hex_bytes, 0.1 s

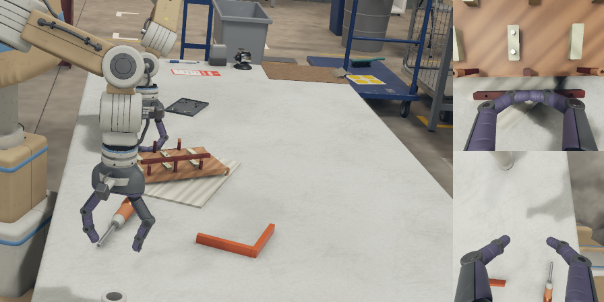R -135 628 1154, 0 100 0, -97 0 25, 62, tips 0 -40 146, 0 39 146. L -138 730 1818, 9 98 -16, -87 0 -49, 0, tips 0 7 128, 0 -4 128. Base. Camera 739, 3 36 93, 100 -9 0

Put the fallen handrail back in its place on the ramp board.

8008008008008008008178008008008008008007CD8037F8800800800FF6800800800800800800800800800
